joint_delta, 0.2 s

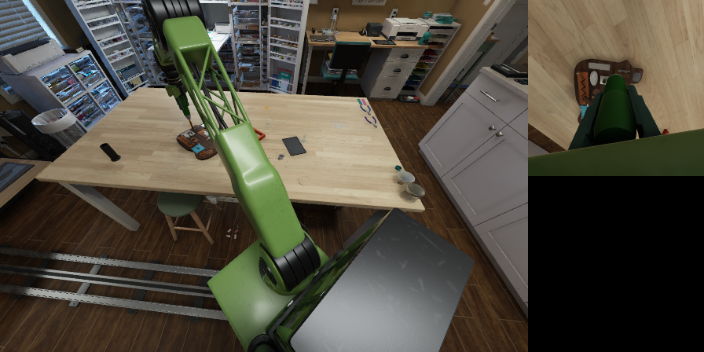R joints 7 47 75 0 58 -36, 1007 -121 165, 1 -1 -100, 48 -88 1, 37. Torso joints 555. Base. Camera -3 146 710, 48 -41 -78, -65 -76 0

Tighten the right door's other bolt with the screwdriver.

R500503501501497499492 B500500500
